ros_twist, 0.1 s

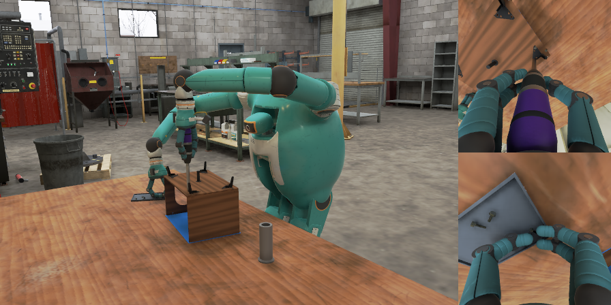R 459 -316 764, 5 26 -96, -59 78 18, 4, tips 0 -11 129, 12 11 130, -12 10 131. L 536 140 1047, 2 -2 -100, 77 64 0, 21, tips 0 19 144, 12 -20 146, -12 -18 146. Base. Camera 1099 1338 1319, -51 -84 -20, -85 52 -3

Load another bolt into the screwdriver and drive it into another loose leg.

right_twist: {linear: {x: 0.000, y: 0.000, z: 0.000}, angular: {x: 0.00, y: 0.00, z: 0.00}}
right_gripper: {position: 0.000}
right_thumb: {thumb_x: 0.000, thumb_y: 0.000, thumb_z: 0.000}
right_index: {index_x: 0.000, index_y: 0.000, index_z: 0.000}
right_middle: {middle_x: 0.000, middle_y: 0.000, middle_z: 0.000}
left_twist: {linear: {x: 0.000, y: 0.000, z: 0.000}, angular: {x: 0.00, y: 0.00, z: 0.00}}
left_gripper: {position: 0.006}
left_thumb: {thumb_x: 0.000, thumb_y: 0.000, thumb_z: 0.000}
left_index: {index_x: 0.000, index_y: 0.000, index_z: 0.000}
left_middle: {middle_x: 0.000, middle_y: 0.000, middle_z: 0.000}
cmd_vel: {linear: {x: 0.000, y: 0.000}, angular: {z: 0.00}}
